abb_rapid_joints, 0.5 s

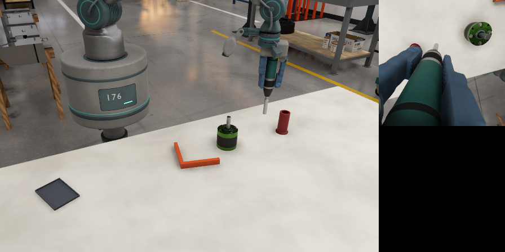R joints -42 44 85 0 50 -102, 501 419 223, 0 1 -100, -59 -80 -1, 35. Torso joints 255. Base. Camera 1274 -269 635, -77 40 -50, 46 89 1
MoveAbsJ [-41.6,44.4,85.3,0.3,49.9,-102.3], vmax, fine, tool0;
g_MoveTo 34.6;
Set_torso [255.0];
Set_base [0.0,0.0,0.0];

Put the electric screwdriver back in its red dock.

MoveAbsJ [-47.7,51.8,69.5,0.5,57.7,-102.0], vmax, fine, tool0;
g_MoveTo 25.3;
